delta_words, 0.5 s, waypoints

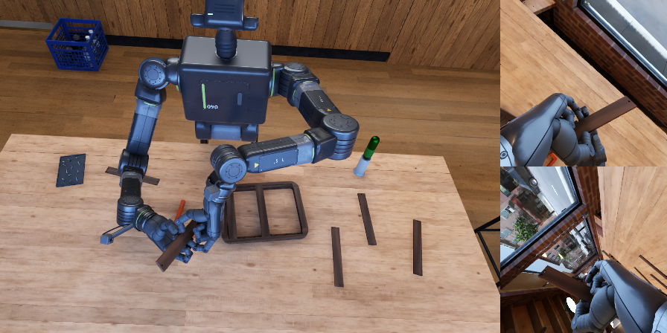R -116 762 357, 61 -75 -26, 54 63 -55, 25, tips 16 19 107, 16 75 107, 6 44 72, -10 40 62, -22 39 56. L -119 776 369, -82 55 -18, -55 -63 55, 14, tips 17 -27 107, 17 -66 108, 6 -45 63, -10 -43 56, -22 -42 51. Base. Camera 1881, 4 79 61, 100 -6 0

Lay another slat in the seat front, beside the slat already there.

R left 33 down 34 away 3 close 1t500500500i500500500m500500501r500500505l501500503 L right 0 close 14t501496498i501506498m500501501r500500500l501501500 B500500500
